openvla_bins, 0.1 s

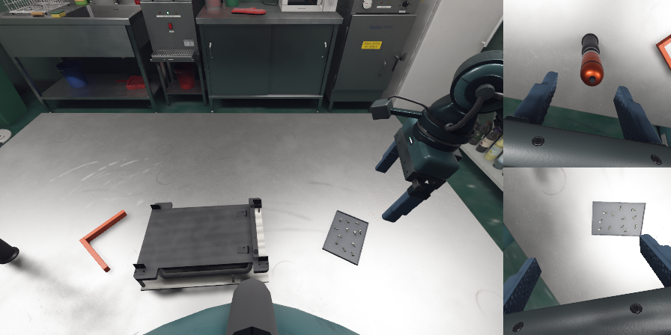R 247 38 440, -16 68 72, 26 -67 69, 110. L -666 28 459, 0 72 69, 100 1 0, 64. Base. Head 0 44. Camera 1385, 0 -72 -69

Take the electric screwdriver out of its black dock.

128 128 128 128 128 128 255 129 136 134 128 128 128 147 128 128 128 128 128
